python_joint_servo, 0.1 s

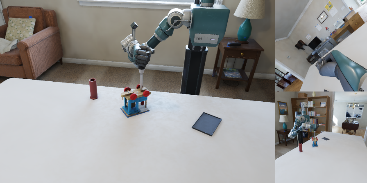R joints -1 39 26 121 89 -49 52, 498 -244 306, 34 94 -8, 94 -34 4, 0, tips 35 65 102, 20 41 65, 5 39 66, -9 33 65, -22 30 65. Torso joints 641. Base. Camera 1398 -189 662, -85 -13 -51, -16 99 1
arm.servo_j([-0.026, 0.672, 0.445, 2.106, 1.555, -0.859, 0.914])
arm.gripper.move(0.000)
arm.move_thumb(0.035, 0.065, 0.102)
arm.move_index(0.020, 0.041, 0.065)
arm.move_middle(0.005, 0.039, 0.066)
arm.move_ring(-0.009, 0.033, 0.065)
arm.move_little(-0.022, 0.030, 0.065)
torso.move(0.641)
base.move(0.000, 0.000, 0.000)

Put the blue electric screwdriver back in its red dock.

arm.servo_j([-0.030, 0.656, 0.444, 2.102, 1.560, -0.852, 0.908])
arm.move_thumb(0.034, 0.068, 0.101)
arm.move_index(0.021, 0.046, 0.055)
arm.move_middle(0.004, 0.044, 0.054)
arm.move_ring(-0.011, 0.040, 0.047)
arm.move_little(-0.022, 0.040, 0.045)
